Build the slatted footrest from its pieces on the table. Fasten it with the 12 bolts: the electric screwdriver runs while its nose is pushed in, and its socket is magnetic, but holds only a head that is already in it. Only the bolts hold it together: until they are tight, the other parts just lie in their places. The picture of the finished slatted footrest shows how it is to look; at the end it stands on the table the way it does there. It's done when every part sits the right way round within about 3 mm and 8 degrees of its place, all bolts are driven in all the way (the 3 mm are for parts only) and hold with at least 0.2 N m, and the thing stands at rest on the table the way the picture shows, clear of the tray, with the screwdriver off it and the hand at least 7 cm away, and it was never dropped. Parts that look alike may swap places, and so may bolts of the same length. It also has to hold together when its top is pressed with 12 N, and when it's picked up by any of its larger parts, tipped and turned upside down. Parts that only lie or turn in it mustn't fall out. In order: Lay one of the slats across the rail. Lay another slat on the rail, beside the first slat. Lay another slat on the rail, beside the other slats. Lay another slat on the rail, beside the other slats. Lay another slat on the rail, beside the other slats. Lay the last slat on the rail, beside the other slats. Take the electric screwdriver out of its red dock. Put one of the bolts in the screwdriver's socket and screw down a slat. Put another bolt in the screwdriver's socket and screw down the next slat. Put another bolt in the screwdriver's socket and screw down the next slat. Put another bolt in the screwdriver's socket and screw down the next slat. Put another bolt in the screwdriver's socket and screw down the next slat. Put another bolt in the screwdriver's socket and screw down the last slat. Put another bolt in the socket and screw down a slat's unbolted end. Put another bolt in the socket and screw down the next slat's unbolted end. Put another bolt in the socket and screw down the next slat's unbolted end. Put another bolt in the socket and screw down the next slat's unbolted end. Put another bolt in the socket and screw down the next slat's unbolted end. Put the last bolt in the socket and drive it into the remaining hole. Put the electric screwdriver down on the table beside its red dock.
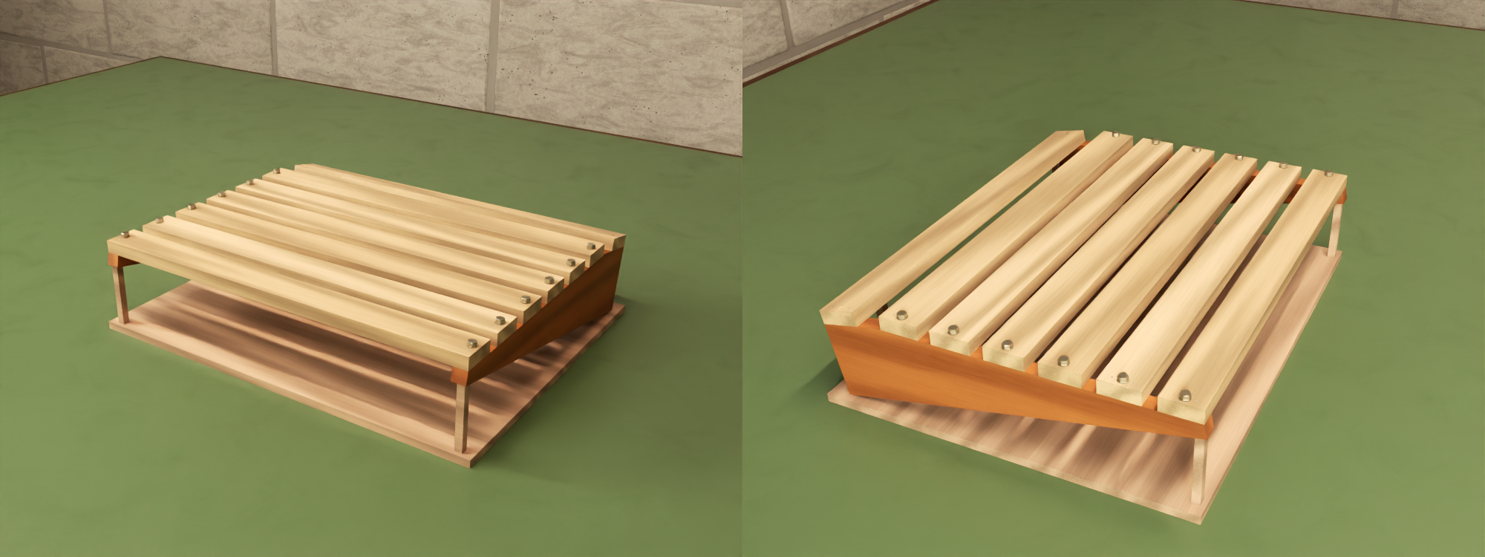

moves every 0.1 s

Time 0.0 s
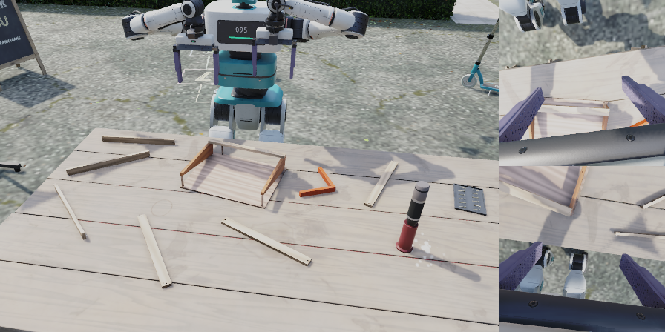C534 R455650604502600500401502514128e393609640 L524647617500600497599499486128e597601621

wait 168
R499501500500501500460
R497505501500503500460
R493510501500507500460e491498507
R487519502500513500500e485494513
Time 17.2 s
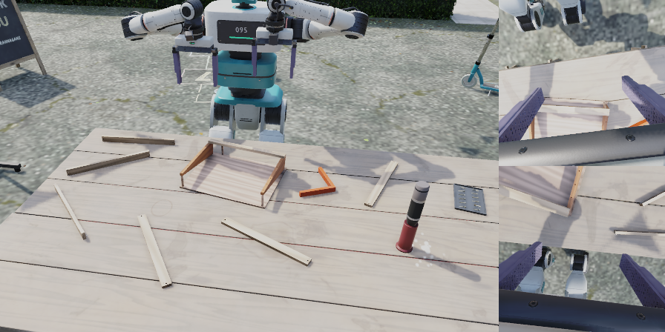C534 R454652604501600499402502518128e391609642 L524647617500600497599499486128e597601621

R481527503500519500500e480495518
R475534504500524500460
R472537504500528500460
R472540505500529499460
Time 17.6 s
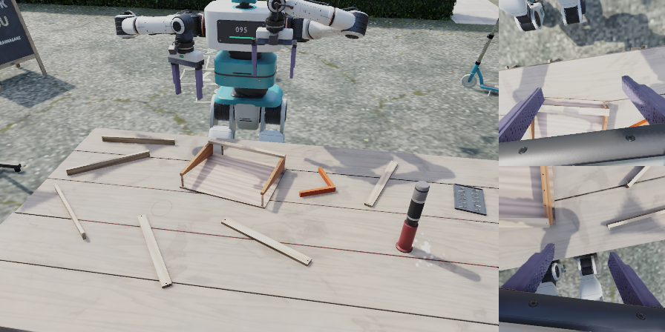C534 R443666605501600499415501552088e382611650 L524647617500600497599499486128e597601621

R472540505500528500460
R472540504500528500500
R472540503500528500500
R472540503500528500500
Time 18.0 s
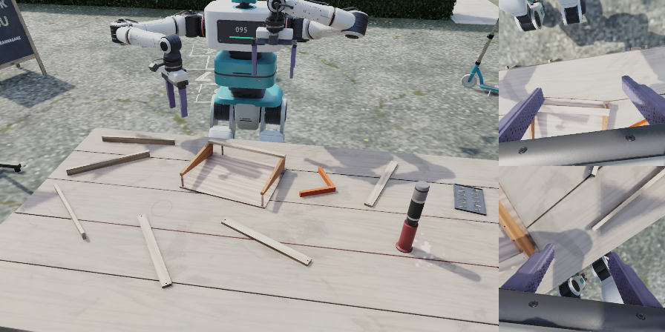C534 R431682607501600499440501580088e374619658 L524647617500600497599499486128e597601621

R472540503500528500500
R472541504500528500460
R472540504499528500467
R475535503499525501500
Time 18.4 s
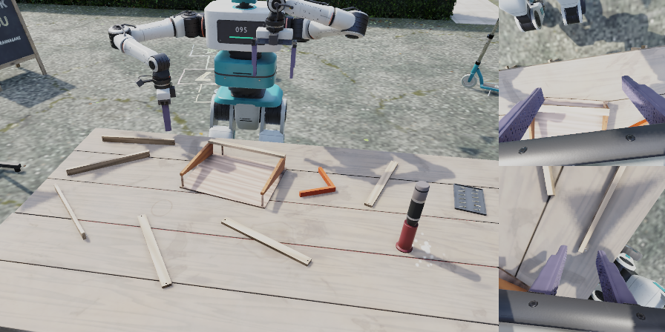C534 R417702609501600499484501599047e369626667 L524647617500600497599499486128e597601621

R480529502500521501500
R487520502500514500500
R492512502500508500500
R496505501500504500500
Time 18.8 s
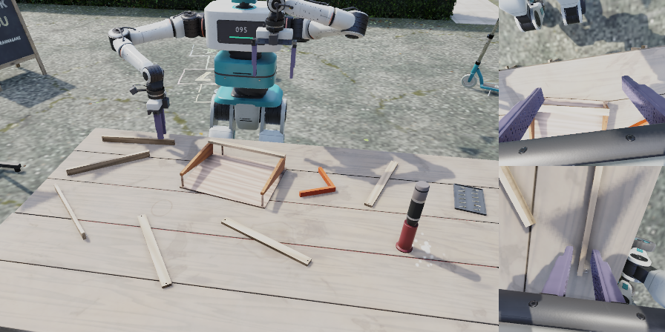C534 R410711610500600499508501600030e368630670 L524647617500600497599499486128e597601621

hold
hold
hold
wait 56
R500501500
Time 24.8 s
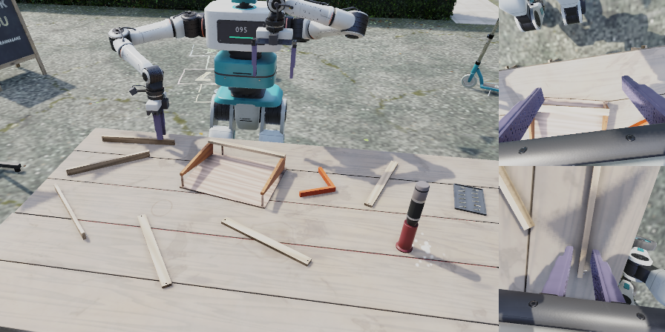C534 R410712610500600499509501600030e368630670 L524647617500600497599499486128e597601621

R498503501
R496507502
R495512502499499500500
R495515503
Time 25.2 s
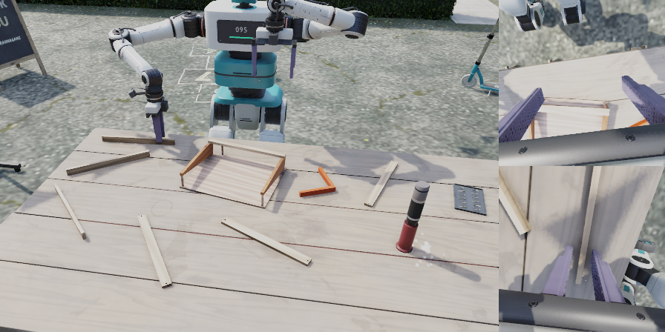C534 R409715611500600499508501600030e367631671 L524647617500600497599499486128e597601621

R497513502
R498509500
hold
hold
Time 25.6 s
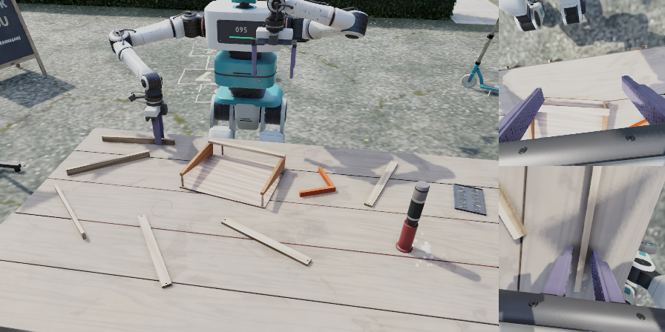C534 R408719611500600498508502600030e367632672 L524647617500600497599499486128e597601621

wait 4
R500501500
R500502500
R500504501
R500504501
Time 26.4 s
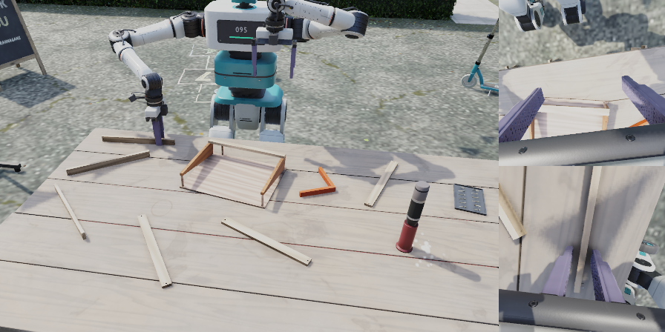C534 R408719612500600498508502600030e367632672 L524647617500600497599499486128e597601621

R500504500
R500505499
R500505500
R500505500
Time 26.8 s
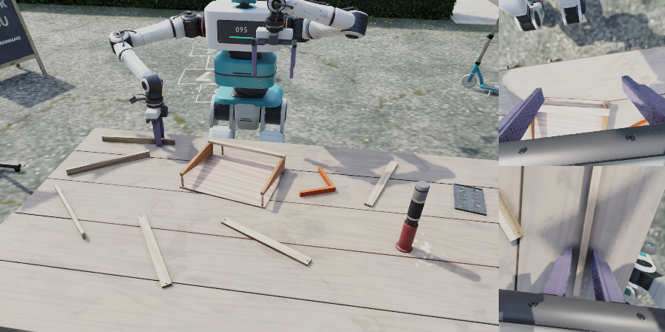C534 R408721612500600498508502600030e367633671 L524647617500600497599499486128e597601621

R500500500
hold
hold
R500500500500500500500
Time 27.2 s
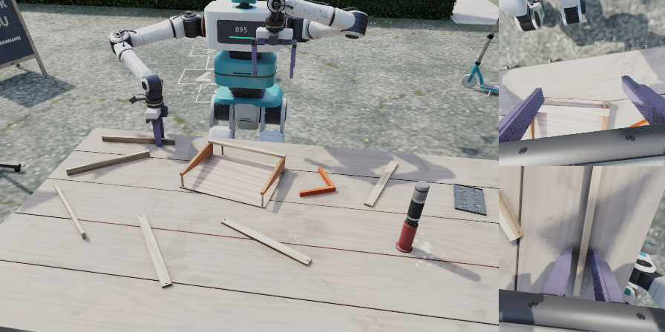C534 R408721612500600499508501600030e367633671 L524647617500600497599499486128e597601621

hold
hold
R500500500500500500470
hold
hold
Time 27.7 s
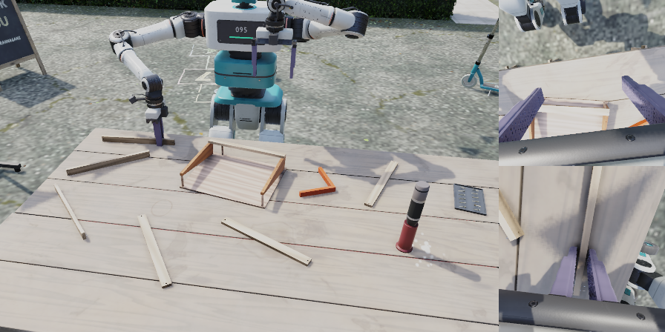C534 R408721612500600499508501600009e367633671 L524647617500600497599499486128e597601621

hold
hold
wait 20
R500498500 L499499498499500501460
R500493500 L497496494497500503460
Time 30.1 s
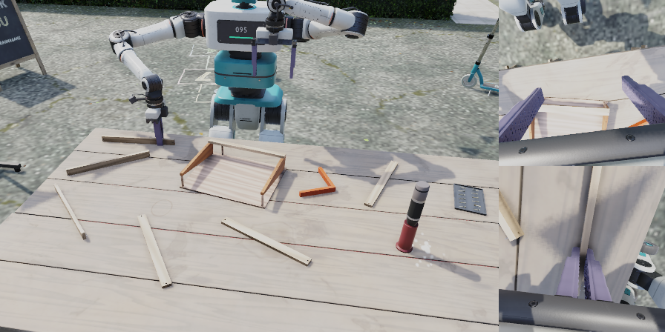C534 R408721612500600499508501600009e367633671 L524647616500600497599499486128e597601621

R501485500 L494492487495500505460
R504474500500498499500 L488485476490500510500
R508465500500496498500 L483479465486500514500
R516459500500492496500 L480475458483499517500
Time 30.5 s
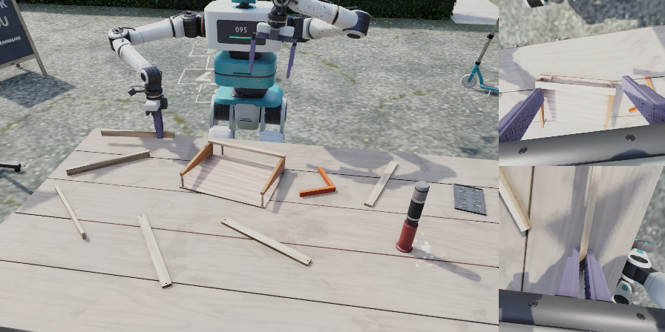C534 R410710611502600498505502600009e366630673 L519641606486598483598511485128e600601623

R525458501500488493500 L478472454481499519500
R532460503500484490500 L477470452480500520460
R537462503500482489500 L478469453479500520460e513508508
R540463503500482488500 L478467453478500520468
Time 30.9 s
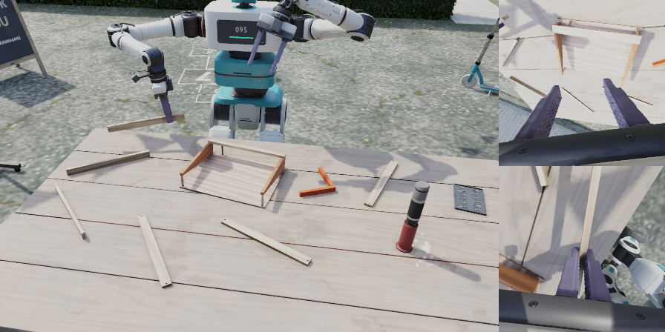C534 R423693612515599499483503598009e367626671 L510628586461581457592533479059e605604626

R541463504500481488500 L479465455477501520500
R541463504499480488500e506491487 L480463456475503520500
R542465504499480487500 L481461458473504519500
R543466504500480487500 L483461464472505518500
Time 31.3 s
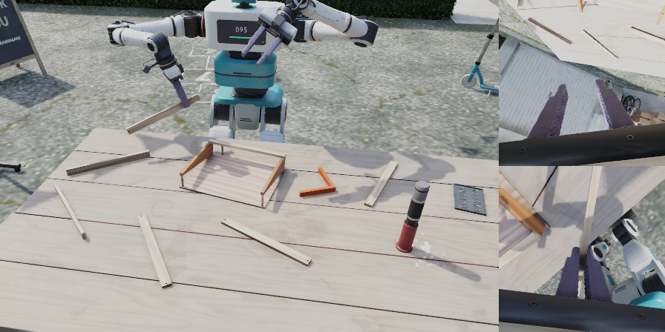C534 R439679613530595504459509591009e370622665 L503615569442552438581547464048e609611627

R544467504500479486500 L486462470472506516500
R545468504499478486500 L490463478471507514500
R546470505499478486500 L493464485470508511500e507519505
R547473506499478485500e521500473 L496468494469509507500
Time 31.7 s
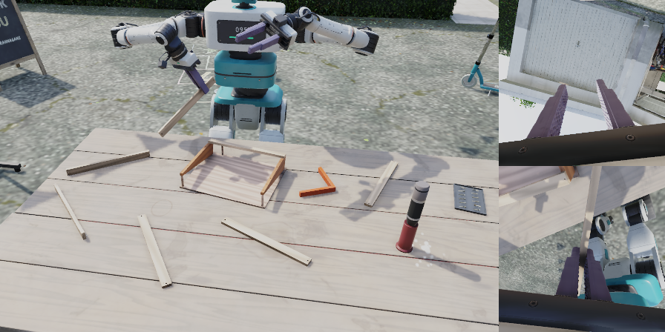C534 R461663616547586518433522570009e377622654 L497597557427505431565539434048e611619629

R548475507499477484500 L500472502469510503500
R549477506498476484500 L504477509469511500500
R548480507499476485500 L506485513470511497500
R544483506499478486500 L508494514474511495500e511479514
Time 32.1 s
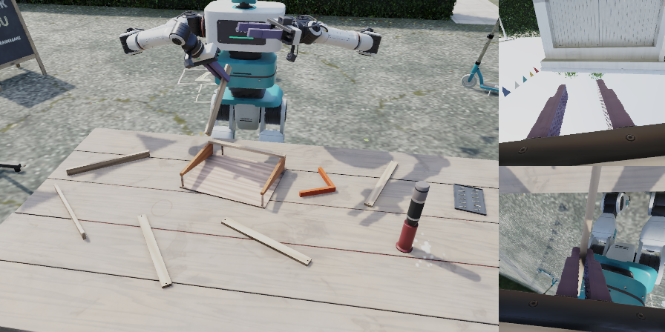C534 R483653619556574536419541542009e390624641 L498588559417477449552503415048e615619633

R540485506499480487500 L509501514478510493500
R538487506499481487500 L511513516479512490500
R538488505499480487500 L515524517478514486500
R531491504499484489500 L518537518480514482500
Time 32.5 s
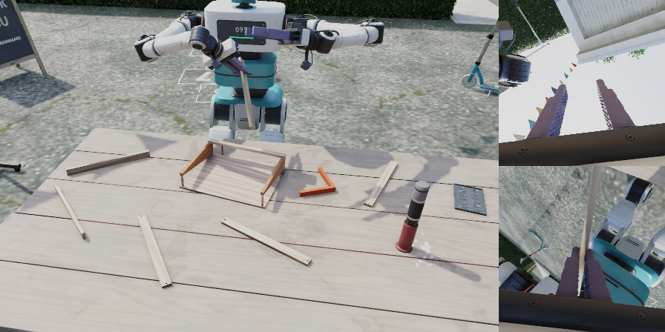C534 R499647621557565551419555520009e407627631 L503591565408475469537472412048e619612638

R521494503499490493500 L519546519482514480500e503490507
R510497502499495496500e510498496 L519551517485513479500
L519553515488511479500
L519554513491510479500
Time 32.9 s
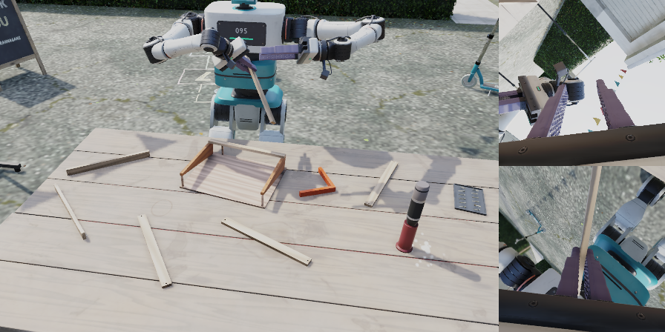C534 R507645622555560558423563508009e414627629 L513615573400503493504441419048e620610641

R500500500 L519553513492509479500
L519553512492509479500
L520553512491509479500e500494500
L520553512491509479500
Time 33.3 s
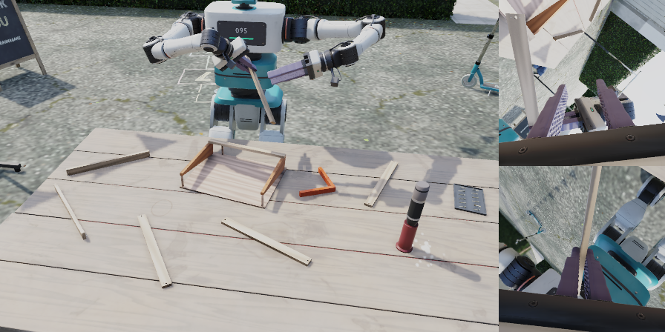C534 R507645622555560558423563508009e414627629 L522638578406534504474435428048e620609641

L520552511492509479500
L514548509493507482500
L503541507495505487500
L494530505497503492500
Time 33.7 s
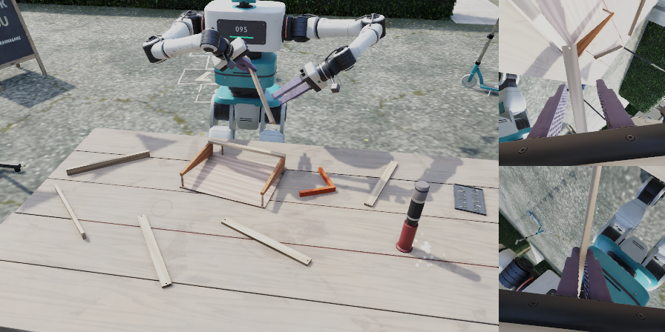C534 R507645622555560558423563508009e414627629 L527658582418557509450438439048e620609641

L491518504
L493508502e497497497
hold
L499499500
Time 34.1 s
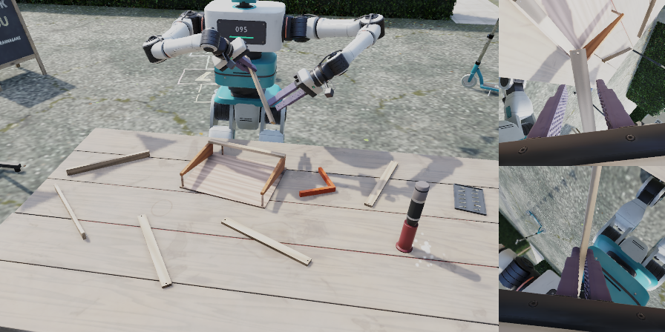C534 R507645622555560558423563508009e414627629 L524663583420560509448439440048e618608639

hold
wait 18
L499501500
L496503500
L493504500
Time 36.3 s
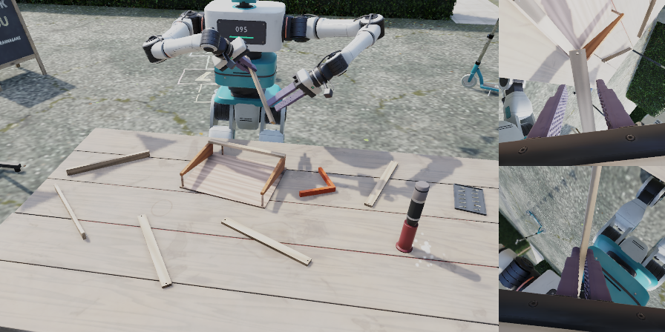C534 R507645622555560558423563508009e414627629 L523664583420559509448439440048e618608638

L491506500
L491507500
L492507500
L493505500
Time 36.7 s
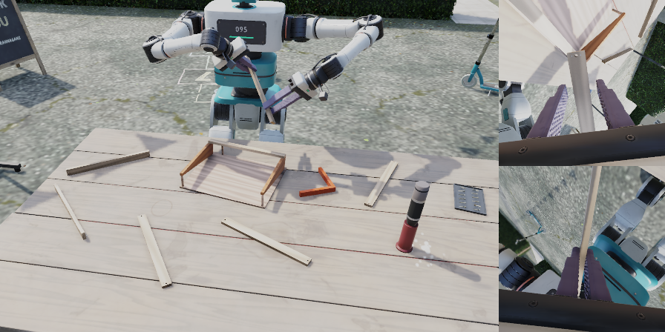C534 R507645622555560558423563508009e414627629 L520667583420559509448439440048e617608636

hold
hold
L500500500500500500467
hold
hold
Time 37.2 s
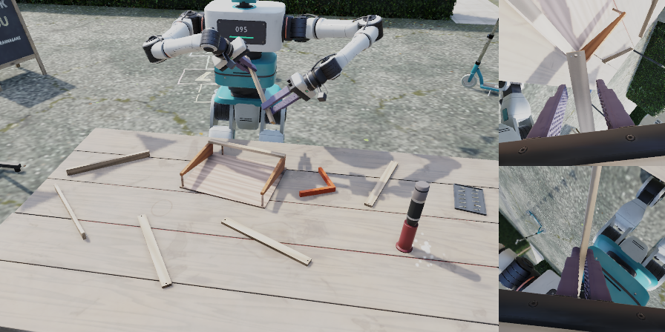C534 R507645622555560558423563508009e414627629 L519667583420559509448439440045e616608636

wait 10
R500500500500500500518
hold
hold
hold
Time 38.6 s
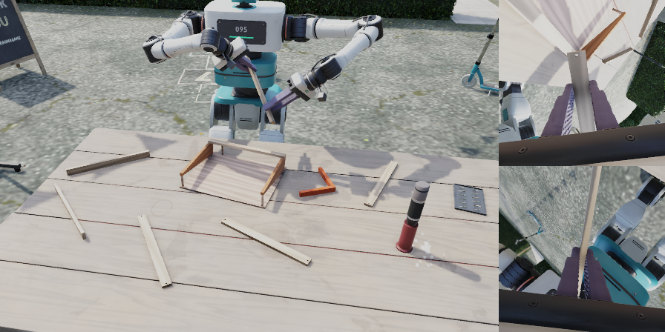C534 R507645622555560558423563508017e414627629 L519667583420559509448439440026e616608636

hold
hold
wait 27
R498498498
R495494495
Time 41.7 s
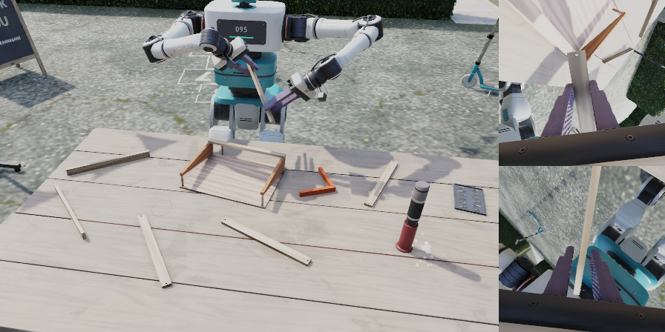C534 R506645622555560558423563508027e414626629 L519667583420560509448439440026e616608636

R489488490
R482482485
R471480488 L502502502
R461481496 L505506505
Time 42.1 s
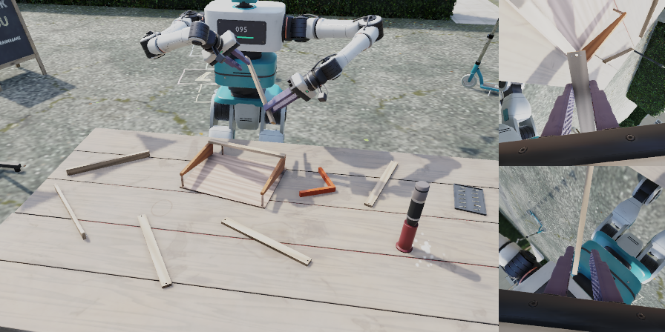C534 R496637617555560558423563508027e412623629 L520668584420560509448439440026e616608636

R454482503 L506505503501498496500
R453483507 L505502497502494490500e498492500
R455485508 L503497486504490483500
R460487507e475489515 L500493476505486478500e475473482
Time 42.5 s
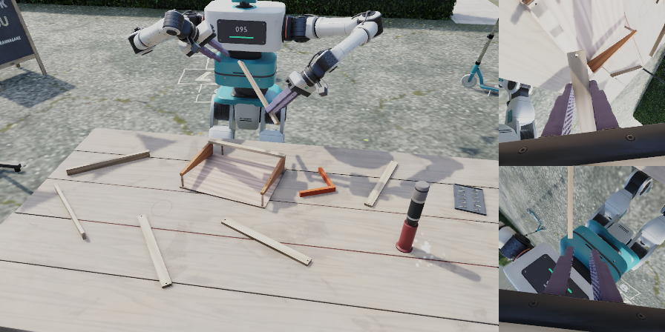C534 R477630619555560558423563508027e399621635 L521668580432573504445452432026e615605636

R469490505 L498497471506484474500
R480493503 L498506471506483473500e455473472
R490497502 L498519470505483474500
L499531471505483475500e444495468
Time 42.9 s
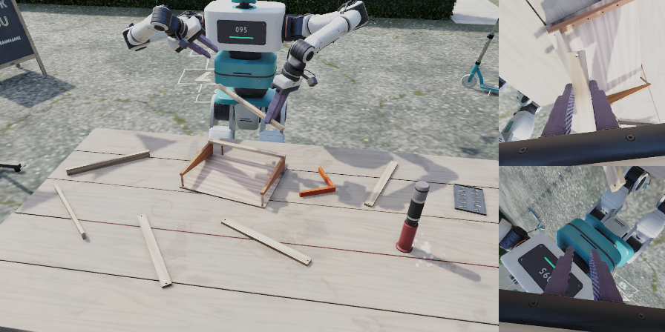C534 R469627621555560558423563508027e393618639 L520672567465594498450480416026e596593624

R499500500 L499538474505484476500
Re500496500 L500542478505486479500e447518473
L500540484503490485500
L500535490502494491500
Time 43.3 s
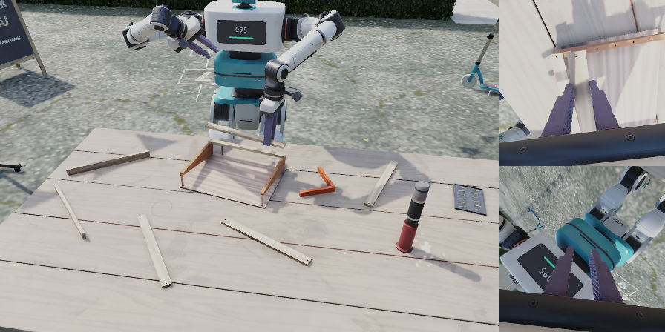C534 R469627621555560558423563508027e393617639 L520689559492600501464498407026e573599612

L500526495500497495500
L500519499
L500511500
hold
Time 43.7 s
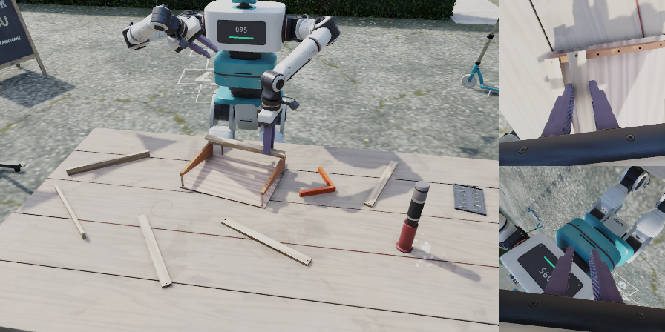C534 R469627621555560558423563508027e393617639 L520696558495600501465499406026e569603610

hold
hold
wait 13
L499503501
L497507501500499499500e498508498
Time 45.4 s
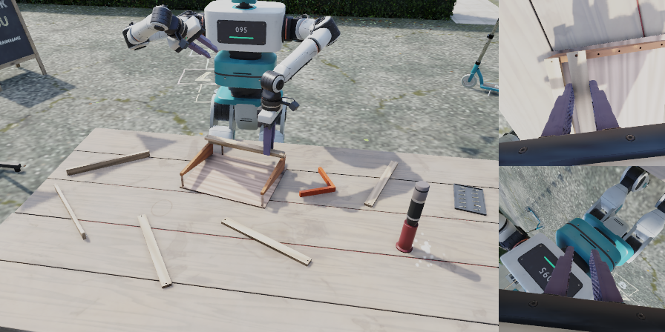C534 R469627621555560558423563508027e393617639 L520696558495600501465499406026e569604610

L497510501500499498500
L497510501e497510497
L498507500500500499500
L500505500
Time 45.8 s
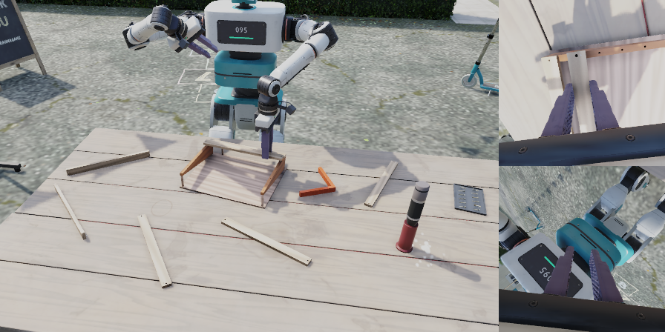C534 R469627621555560558423563508027e393617639 L519700559498600501466500406026e567608609

hold
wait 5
L500500500500500500515
L500500500500500500510
hold
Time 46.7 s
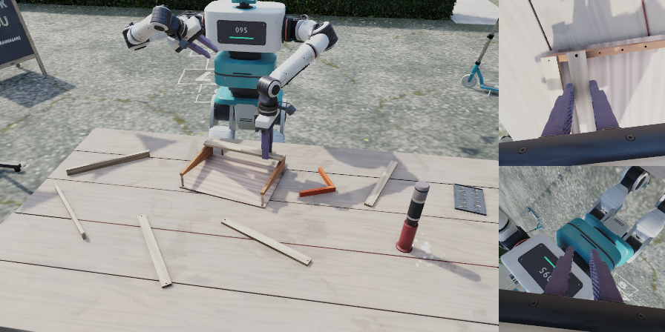C534 R469627621555560558423563508027e393618639 L519700559498600501466500406026e567608609

hold
hold
L503497499500500500507
L508493497
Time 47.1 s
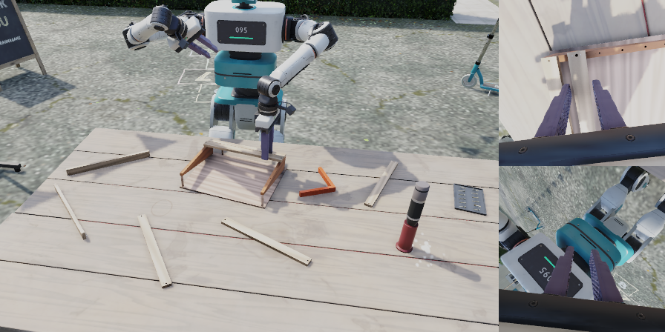C534 R469627621555560558423563508027e393618639 L519700558498600501466500406036e568608609

L518494493
L527497489500500501500
L533500488
L532501489
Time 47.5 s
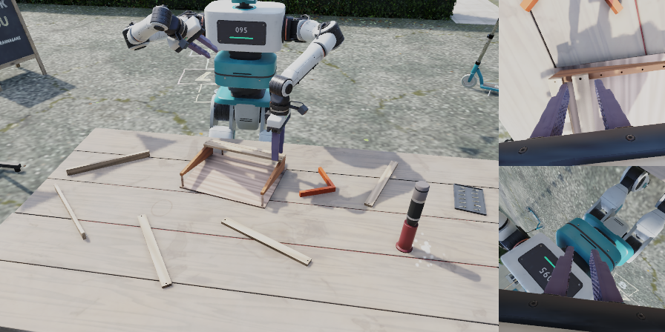C534 R469627621555560558423563508027e393618639 L530698555497600501466499406043e574608610

L524501491
R500500500 L514501494
L507505497
L503510499500500500465
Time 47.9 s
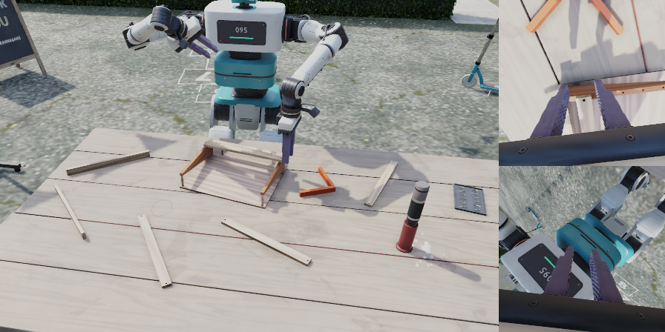C534 R469627621555560558423563508027e393618639 L537699552497600501466499406043e577609610

L500513500
L499513500
L497508500
L497503501
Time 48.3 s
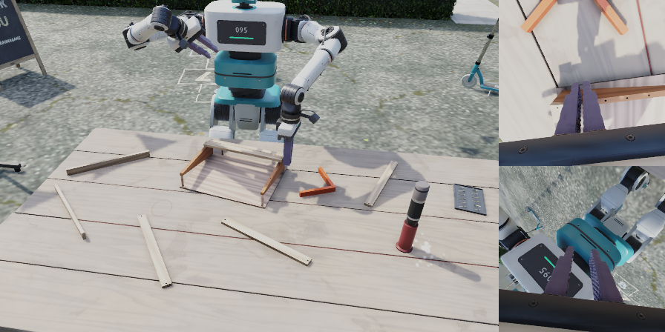C534 R469627621555560558423563508027e393617639 L537704552497600501466500406005e576612610

L496500501
L496500502
L497500501
L498500501
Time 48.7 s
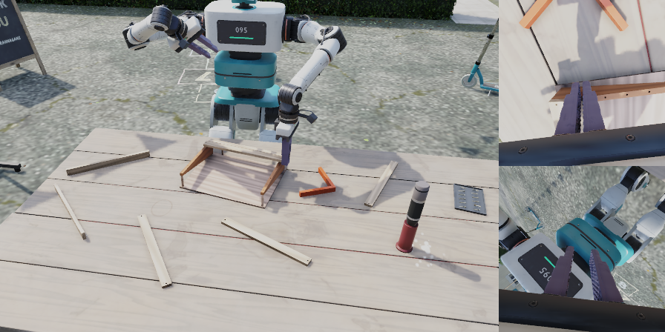C534 R469627621555560558423563508027e393617639 L535704552497600501466499406005e576612610

L498500501
L498500501
L498500501
L498500501
